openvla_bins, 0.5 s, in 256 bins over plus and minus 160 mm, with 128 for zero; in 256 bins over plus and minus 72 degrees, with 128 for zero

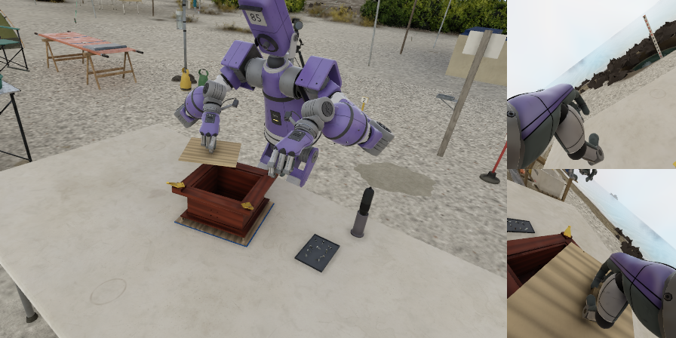R -150 -63 1207, -9 89 44, -5 44 -90, 6, tips 18 32 107, 18 60 109, 6 45 63, -10 43 56. L 61 25 866, -26 94 20, 49 -5 87, 24, tips 16 -19 107, 17 -74 108, 6 -44 74, -10 -40 66. Base. Camera 763, 7 -87 -49

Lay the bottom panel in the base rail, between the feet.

159 178 98 124 152 141 0 128 128 128 128 128 128 128 128 128 128 128 128 128 128 128 128 128 128 64 128 128 128 128 128 128 128 128 128 128 128 128 128 128 128
